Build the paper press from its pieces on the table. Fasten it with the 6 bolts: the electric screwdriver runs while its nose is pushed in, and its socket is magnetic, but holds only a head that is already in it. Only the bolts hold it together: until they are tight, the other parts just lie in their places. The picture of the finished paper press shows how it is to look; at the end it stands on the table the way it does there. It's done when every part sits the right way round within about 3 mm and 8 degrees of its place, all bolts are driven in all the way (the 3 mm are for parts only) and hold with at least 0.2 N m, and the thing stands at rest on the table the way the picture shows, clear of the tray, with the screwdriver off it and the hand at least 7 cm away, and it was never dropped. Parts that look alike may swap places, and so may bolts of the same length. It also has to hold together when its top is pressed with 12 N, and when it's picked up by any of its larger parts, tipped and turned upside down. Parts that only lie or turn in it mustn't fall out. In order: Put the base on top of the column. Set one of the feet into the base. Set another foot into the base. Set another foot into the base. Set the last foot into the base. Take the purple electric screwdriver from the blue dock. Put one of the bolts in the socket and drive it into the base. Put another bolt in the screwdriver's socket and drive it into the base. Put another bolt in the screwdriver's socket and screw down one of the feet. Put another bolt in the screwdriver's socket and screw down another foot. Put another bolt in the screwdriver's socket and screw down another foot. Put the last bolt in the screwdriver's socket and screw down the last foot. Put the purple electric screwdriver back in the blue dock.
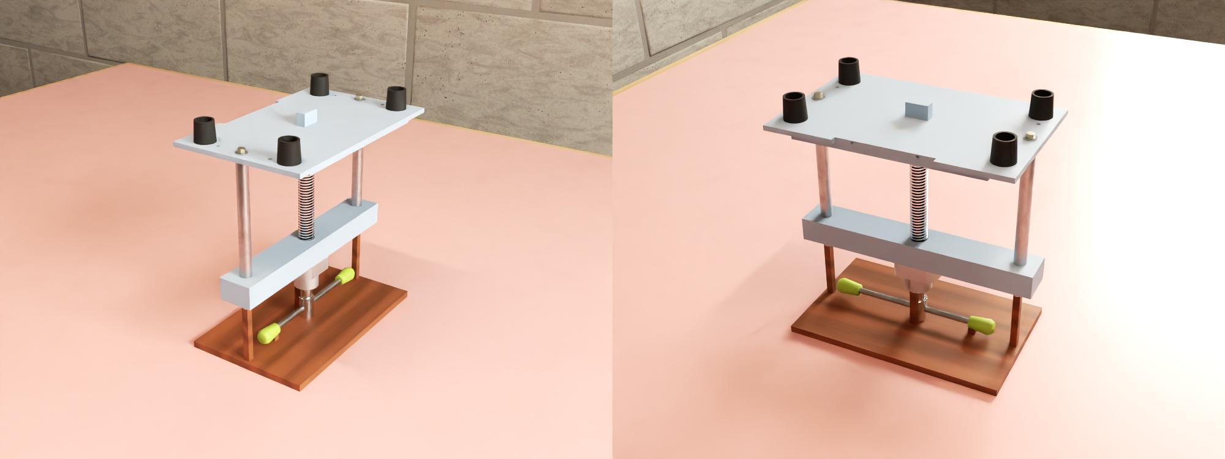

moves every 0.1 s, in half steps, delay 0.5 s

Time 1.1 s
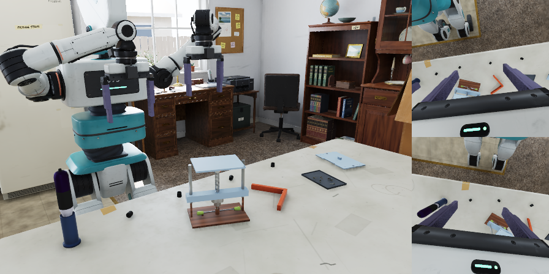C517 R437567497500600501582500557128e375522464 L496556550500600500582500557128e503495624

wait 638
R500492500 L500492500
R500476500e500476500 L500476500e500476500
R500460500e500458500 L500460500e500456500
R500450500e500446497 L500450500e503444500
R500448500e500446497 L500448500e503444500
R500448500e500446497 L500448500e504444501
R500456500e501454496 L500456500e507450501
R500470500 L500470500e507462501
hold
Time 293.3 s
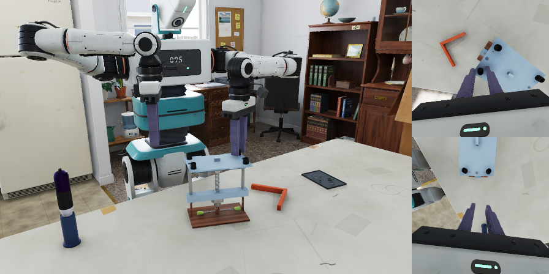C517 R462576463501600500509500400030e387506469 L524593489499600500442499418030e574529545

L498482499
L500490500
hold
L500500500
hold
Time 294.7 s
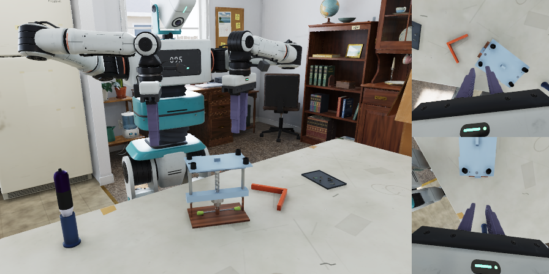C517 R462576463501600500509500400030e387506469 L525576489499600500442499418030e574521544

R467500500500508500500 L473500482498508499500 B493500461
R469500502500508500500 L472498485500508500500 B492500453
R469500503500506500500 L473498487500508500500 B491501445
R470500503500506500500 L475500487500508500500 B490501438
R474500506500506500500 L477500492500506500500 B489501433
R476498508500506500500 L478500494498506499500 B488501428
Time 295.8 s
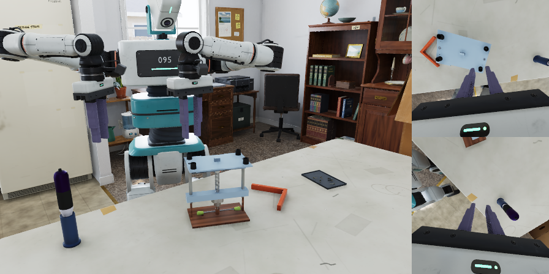C517 R413577477501600500468500405030e342508513 L481576476500600501414500448030e542521509

R500498502 L498498500 B487501422
R504498498 L504500500 B487500424
R506500494 L508500500500498502500 B488500428
R507500491502498502500 L512500497 B489501433
R512500486502496502500 L515500494500496500500 B490501439
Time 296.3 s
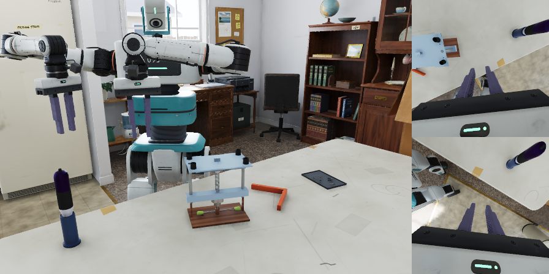C517 R379577503501600499439500421030e323509560 L443576480500600500402500479030e512521493

R515500483500494500500 L521502492500496500500 B491500446
R512500483500494500500 L521500491500494500500 B492500453
R513500480500494500500 L522500490500494500500 B493500461
R518500476500494500500 L526500488500494500500 B495500469
R518500473500492500500 L527500487500492500500 B497500478
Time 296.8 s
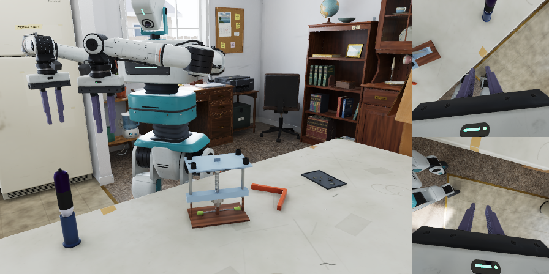C517 R361576532501600500420500440030e321508598 L416576493499600500400499506030e488521486

R517502470500492500500e510490469 L529502485500492500500 B498500488
R516500470500492500500 L529502487500492500500 B497500496
R516498475500492500500 L527500487500492500500 B491500500
R512498482 L521498492 B480500501
R508500493498498501500 L513498499500498500500 B467500500
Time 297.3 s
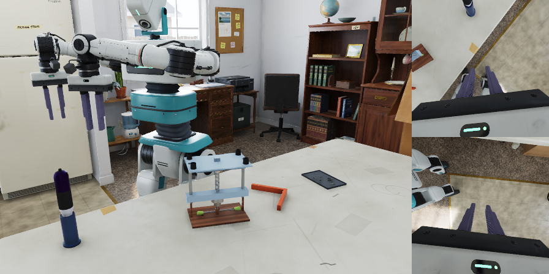C517 R357576544501600499415500447030e325507613 L408576500500600500401500515030e480521484

L508496503500498500500 B456500500
L503498503 B448500500
B442500500
B438500500
B435500500
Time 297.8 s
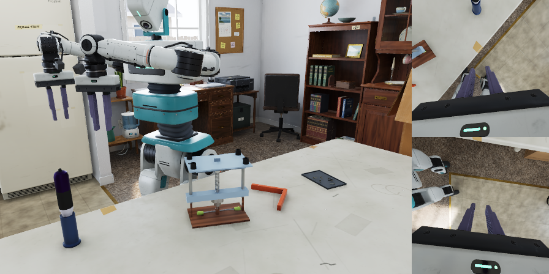C517 R364577546501600500418501443030e332506614 L418576504500600500401500510030e490522489

B436500500
B439500500
R499500498 B445500500
B452500500
B461500500
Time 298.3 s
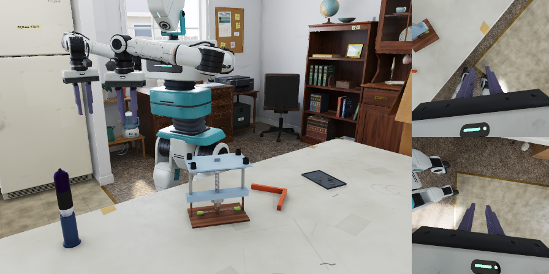C517 R380577570501600499418500443030e350506640 L434576528500600500400500510030e508522516

B471500500
B483500500
B495500501
R500502494502498499500 L502502495 B502500506
R506502487502496499500 L510502492502498499500 B506501514
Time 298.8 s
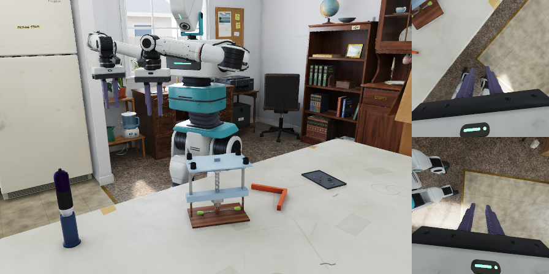C517 R398576595500600499418500443030e366506664 L451576554499600500400499510030e524522539

R514500482500494500500 L521500492500494500500 B509501524
R519500476500494500500 L528500490500492500500 B512500533
R519502475500492500500 L528500490500492500500 B514500542
R518500476500492500500 L527500492500492500500 B517501549
R521498478500492500500 L528500495500494500500 B520501556
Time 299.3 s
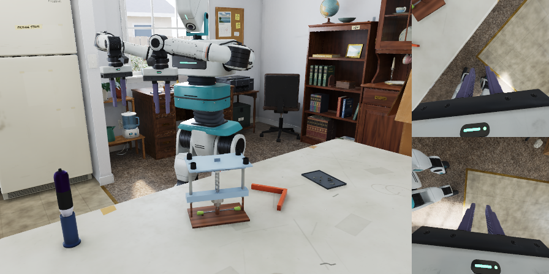C517 R401576598501600499419500441030e368506663 L456576557500600500400500508030e529522542

R520500481500494500500 L527502494502494500500 B522501563
R517502483500494500500 L524502496502494500500 B524502568
R516500486500494500500 L520500499500494500500 B526502572
R517500489 L518498501500494500500 B527502576
R514500492498496500500 L514500502500496500500 B528502579
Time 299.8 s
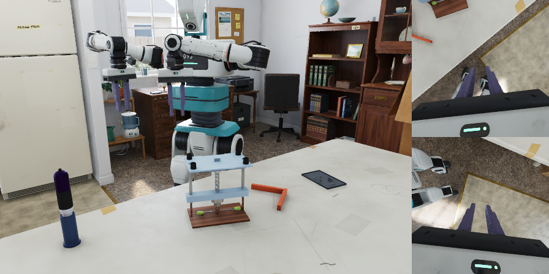C517 R414576572501600500434500425030e370506627 L476576544499600499401499486030e552522542

R510500494 L512500502 B529502581
R508500497500498500500 L510500501500498500500 B529502581
R504500499 B529502580
B528502579
R498498501 L498500499 B527502576
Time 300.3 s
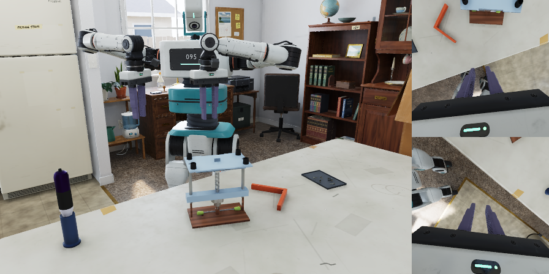C517 R441577537501600500461501408030e383506577 L508576531499600500411499455030e582523552

R493498502498502499500 L494500498501502498500 B526502572
R488500502 L491500496 B524502567
R484500501500504500500 L487500494500504500500 B522501562
R483500502500504500500 L486498492500506500500 B520501555
R478500501500506500500 L484498488500506500500 B517501548
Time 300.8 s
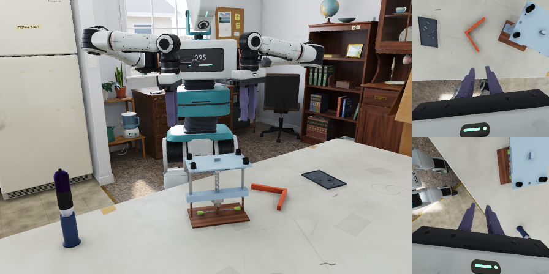C517 R477577512501600501492501400030e408506532 L543576527499600499429499429030e606523569

R475500498500506500500 L481500485500506500500 B514501540
R474500498500506500500 L479500485500506500500 B511500532
R471500498500508500500e471494505 L478500483500506500500 B508500523
R467500496500508500500 L477500481500508500500 B505500514
R469498497500508500500 L475500479498508499500
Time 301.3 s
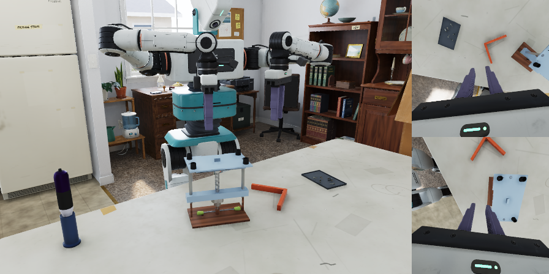C517 R505576499501600500514500401030e431506505 L567576528499600500446500416030e617523582

R470500498500508500500 L477500481498508499500
R476500498 L482498484500506500500
R486500498500502500500 L491500492
R496500499500502500500 L497500497
hold
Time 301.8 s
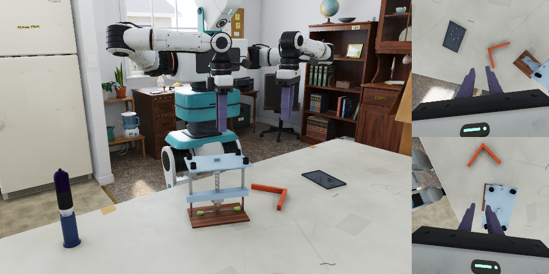C517 R509576496501600500515500401030e433505498 L570576526499600500448500415030e616522582

hold
hold
R500500500
hold
hold
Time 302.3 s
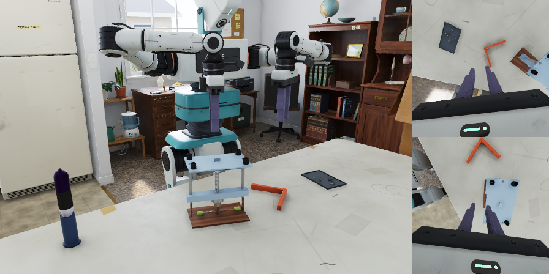C517 R505576496501600500511500401030e429506499 L566576523500600500445500417030e614522579

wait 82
E498500
E483500
E457500
E432500
E423500
E437500
hold
hold
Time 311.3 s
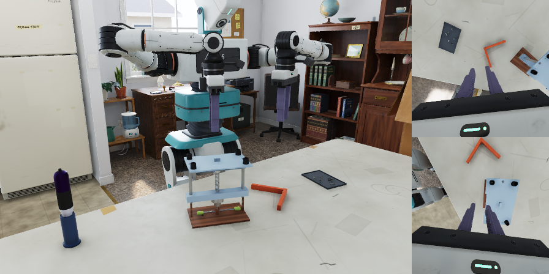C517 R505576496501600500511500401030e429506499 L566576523500600500445500417030e614522579

hold
hold
hold
hold
hold
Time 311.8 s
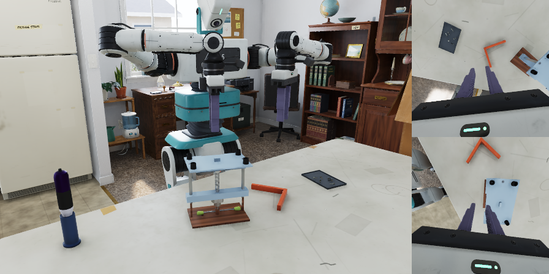C517 R505576496501600500511500401030e429506499 L566576523500600500445500417030e614522579

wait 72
R491498495500506500536 L508508501500498500479
R471496486500520500500 L524524504500494500500
R450492474500536500500 L542544507500490500500
R431488463500550500500 L557562506500486500500
R418486456500560500500 L568572507500484500500
R412486454500562500500 L571576508500484500500
R410486453499562502500 L573576509500482500500
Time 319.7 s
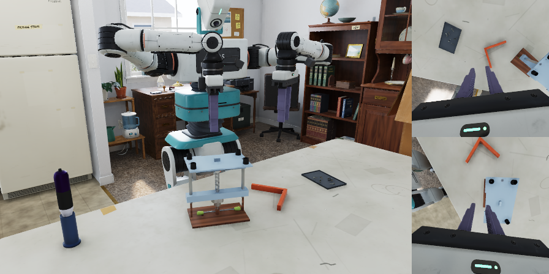C517 R502576494501600500505500400030e427506500 L569578523500600500446500416030e615523580

R412484454501564503500e446506532 L574576507501482498500
R412484454501564503500 L572576506501482498500
R414484455499562502500 L570572506498482499500
R414488455499562502500 L571572508498482499500e509518529
R412494456499562502500 L571574508501484498500
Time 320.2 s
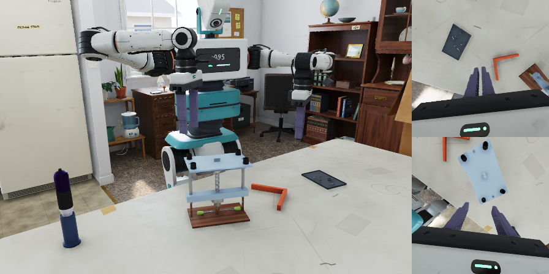C517 R481572483501600500452500412066e409509506 L587597526499600500460500409008e622532591

R412502454499562502500 L569574508499484497500
R413512452500564500500 L561574509498486499500
R412516454500564500500 L549564507498488499500
R414520457499562502500 L527552503
R414522455499562502500 L509536499
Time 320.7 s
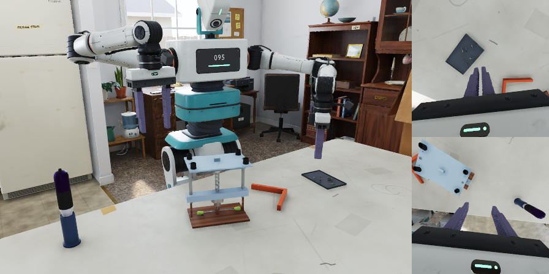C517 R457569470501600500411501455066e397512514 L606618528500600501475501403008e625539599

R415524453499562502500 L501522498
R414524455499562502500 L501510498
R414526457499562502500 L500504500
R416524455497560501500
R422522457497558501500e510494491
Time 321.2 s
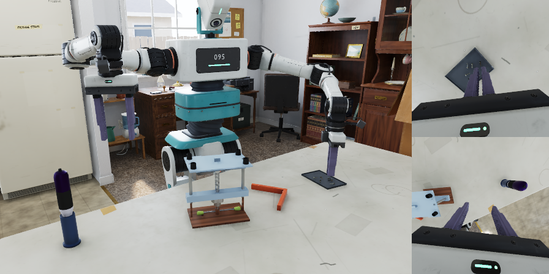C517 R434573456501600500401501514066e391517518 L617634529500600500484500401008e624546601

R434518464499550502500
R452510472499534502500
R470508483499522502500
R484504490497512501500
R491500495497506501500
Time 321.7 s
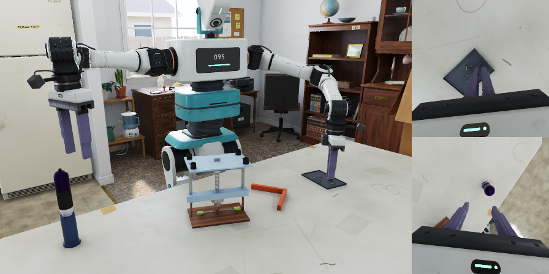C517 R408581443501600500429500570066e392518518 L617635529500600500483500401008e624547600

hold
R501500498
hold
hold
hold
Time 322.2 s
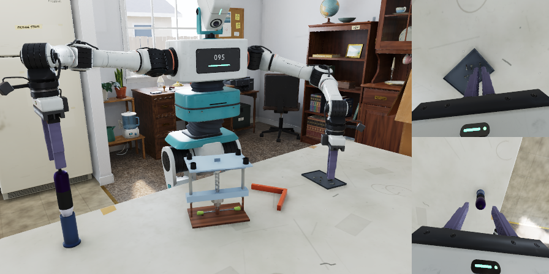C517 R402582439500600500441500580066e394518515 L617635529500600500483500401008e624547600

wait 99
R499506502
R502524505
R504544506
R504558506
R503566503
R501570503
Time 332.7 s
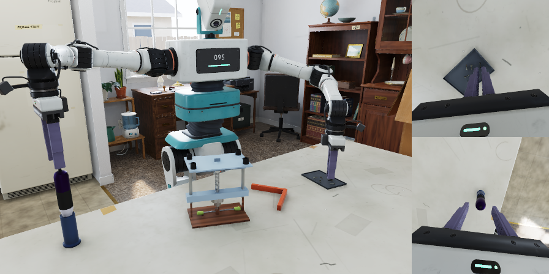C517 R402582439500600499441500580066e394518515 L617635529500600500483500401008e624547600

R499570502
R500570500
R501566498
R501552498
R501536498
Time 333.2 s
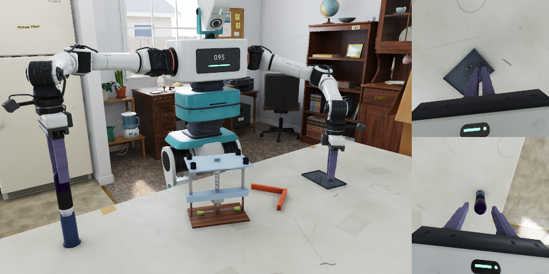C517 R403596441500600500441500580066e393522516 L617635529500600500483500401008e624547600

R500520500
R500510500
hold
R500502500
R500500500500500500460
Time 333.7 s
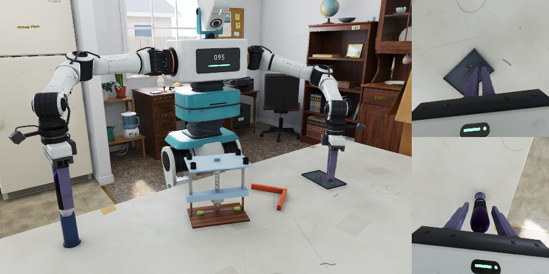C517 R403613440500600500441500580066e395526514 L617635529500600500483500401008e624547600

R500500500500500500460
R500500500500500500460
hold
hold
R500500500500500500460
R500500500500500500490
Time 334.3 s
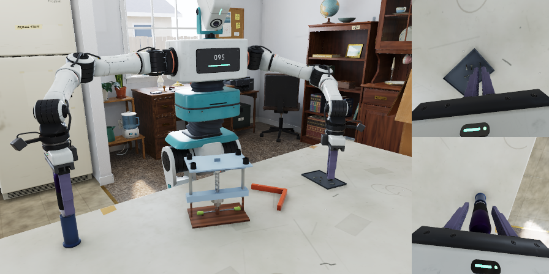C517 R403615441500600500441500580066e395527514 L617635529500600500483500401008e624547600

R500500500500500500490
R500500500500500500490
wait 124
L500506500
L500510500
L500512500
L501512498
L500512500
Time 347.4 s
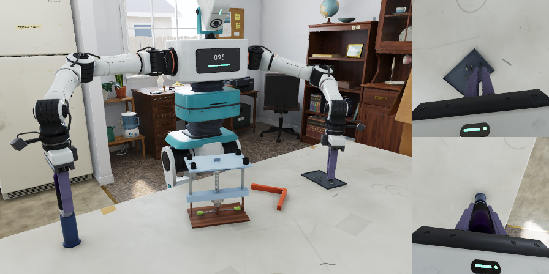C517 R403615440500600499441500580037e395527514 L617635529500600500483500401008e624547600

L500510500
L500510500
L501510498
L500508500
L500506500
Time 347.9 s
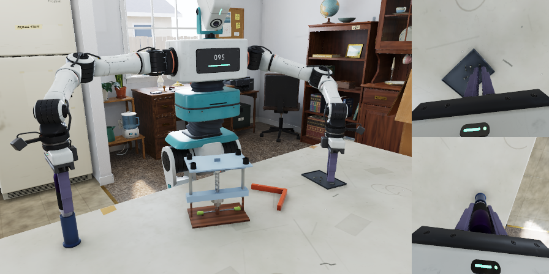C517 R403615440500600499441500580037e395527514 L617638529500600500483500401008e623548600

L500506500
hold
L500504500
hold
L500502500
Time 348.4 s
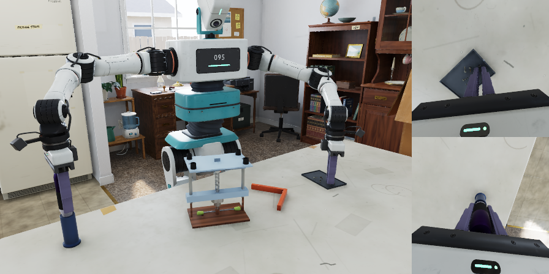C517 R403615440500600499441500580037e395527514 L617641529500600500483500401008e623549599

L500502500
L500504500
hold
L500502500
L500502500
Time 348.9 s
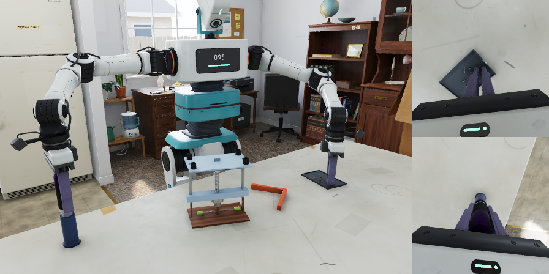C517 R403615440500600499441500580037e395527514 L617642529500600500483500401008e623549599

L500504500
L500506500
L500500500
hold
hold
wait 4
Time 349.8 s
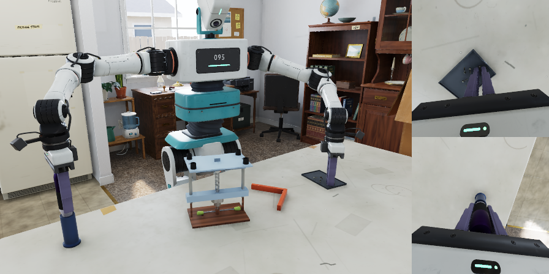C517 R403615440500600499441500580037e395527514 L617642529500600500483500401008e622550599

hold
hold
hold
L500500500500500500492
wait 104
R500482500 L500484500
R502458501 L500462500
R502430501 L487450500497514508500
R502414501 L471454498494534517500
R502410501 L461462497490548522500
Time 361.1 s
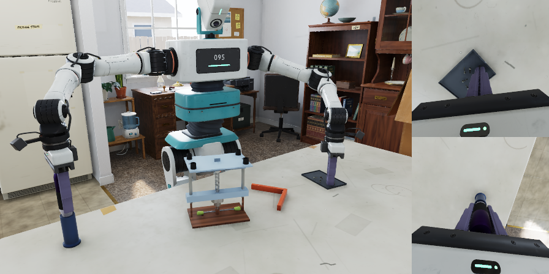C517 R403615440500600499441500580037e395527514 L617642529500600500483500401002e622550599

R502414501 L456472499487552525500
R511420506 L451476500484554526500
R526426516 L453478500484554526500
R549442528500498500500 L454476498481554525500
R571456540500496500500 L454476498477554524500
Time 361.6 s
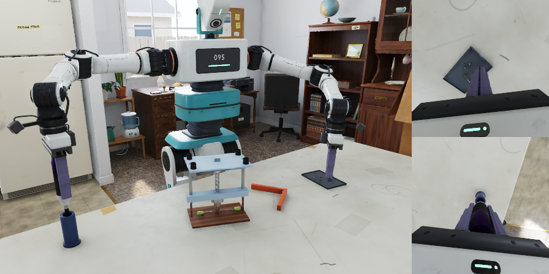C517 R403600441500600499441501580037e393523516 L613632528492600497467495406002e625546603

R585464547502494501500 L453476500474552525500
R589466549503494499500 L454476498472550524500
R589466549501496498500e499486502 L454476498469548523500
R588466550501496498500 L454474498467548522500
R588466552503496499500 L456474499465546521500
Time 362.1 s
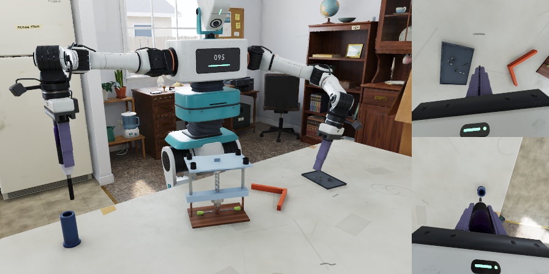C517 R411582445500600499440501580037e390520519 L600625527466594492429469436002e626548607

R586468550503496499500 L456476499462544523500
R589466549501494498500 L456472497458542521500
R588466550e526474482 L456472499457540521500
R588466550503496499500 L456472499455538520500
R588468550503496499500 L456472499453536519500
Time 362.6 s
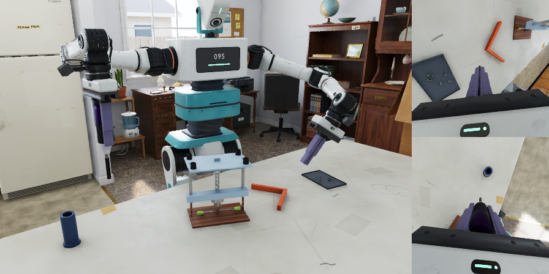C517 R437572460499600499436500577037e390517519 L585618526440579488421439491002e625551609

R590470551500494500500 L456472499450534521500
R590472551 L456472499448532520500
R593476550501496498500e552464474 L458472498448528520500
R593480550503494499500 L458470500446526519500
R588484552 L458472500445522519500
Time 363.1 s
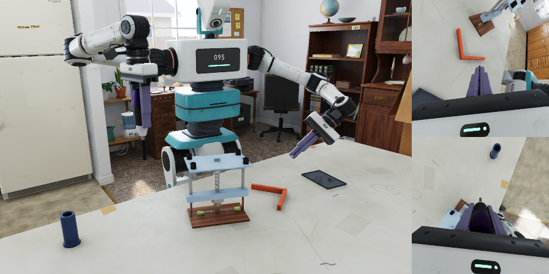C517 R458564472499600500433500574037e398511514 L574611526423562485438433540002e623558611

R588488552501496498500 L458472500445520519500
R590492551501496498500e568468482 L462472499446518519500
R592496552501496498500 L464474500449514518500
R590498551500496500500 L472480501459510513500
R588500550500494500500 L480486502471508509500
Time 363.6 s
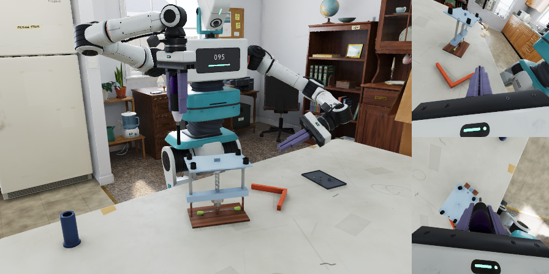C517 R485558487499600500430499571037e413502506 L561602525409536483467459585002e619566612

R590500551 L487492500483504505500
R591500549501496498500 L494496500490502503500
R591498549501496498500e588482508 L497496501
R593498550501496498500
R592500552499496497500 L500500500500500500500
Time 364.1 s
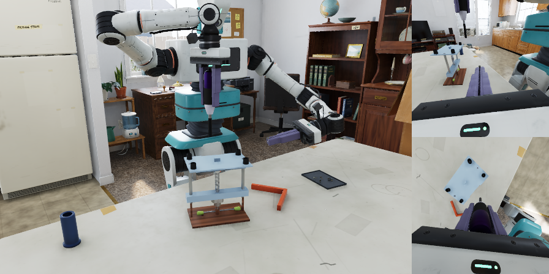C517 R507557500499600500427499568037e434495502 L553595525403517483482493598002e613574612

R592500552499494497500 L500500500
R586500550
R581500548500496500500
R561506537
R539512520501498498500
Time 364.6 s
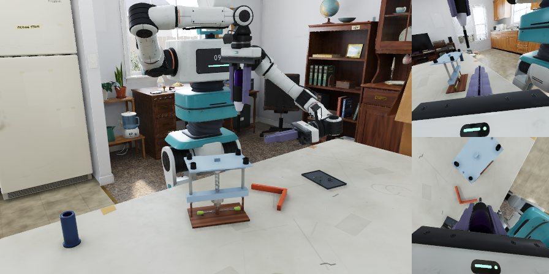C517 R532557514499600500424499565037e460491504 L551594525402514484483499599002e613575611

R517514506
R504512501
hold
hold
hold
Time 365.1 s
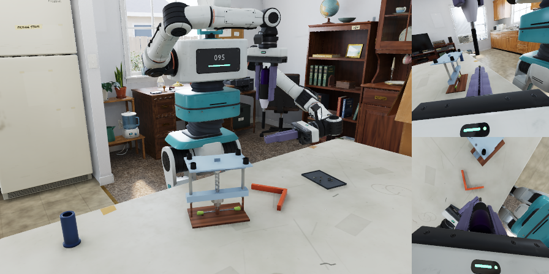C517 R553559526498600500422499563037e480492511 L551594525402514484483499599002e613575611

hold
R500498500
hold
hold
hold
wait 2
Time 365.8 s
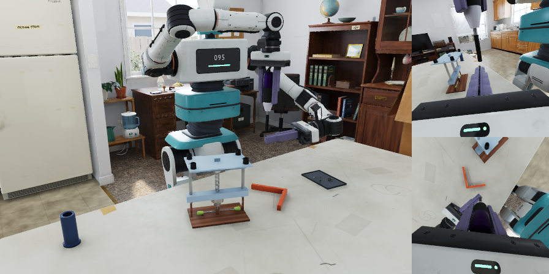C517 R554562527499600500422499562037e480492511 L551594525402514484483499599002e613575611

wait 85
R498498499
R499504497
R498510495
R498510495
R497506497 L500498500
R498502499
hold
R500500500
hold
R499500502
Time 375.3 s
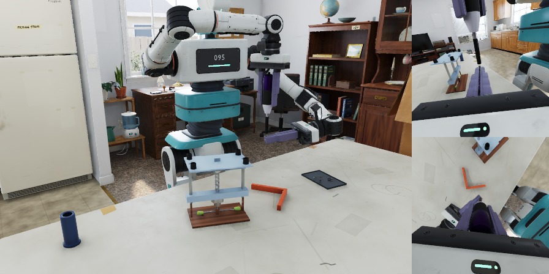C517 R554564526499600500422499563037e479494510 L551594525402514484483499599002e613575611

R499500502
hold
R498500499
hold
R500500500
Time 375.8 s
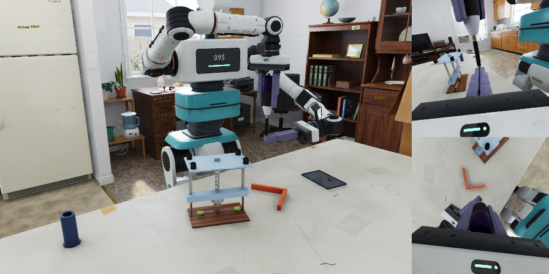C517 R554565525499600500422499563037e479494509 L551594525402514484483499599002e613575611

hold
hold
hold
hold
hold
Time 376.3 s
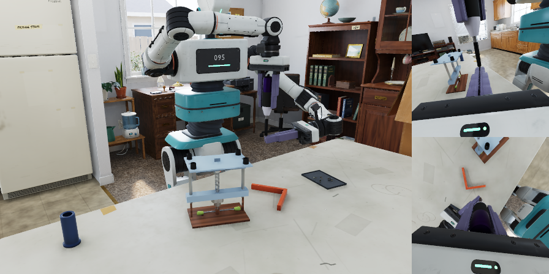C517 R553565525499600500422499562037e479494509 L551594525402514484483499599002e613575611

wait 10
R500500500498492499500
R500500500498472499500
R500500500500454500500
R500500500501448498500
R500500500501448498500
R500498500500446500500
R502500501500446500500
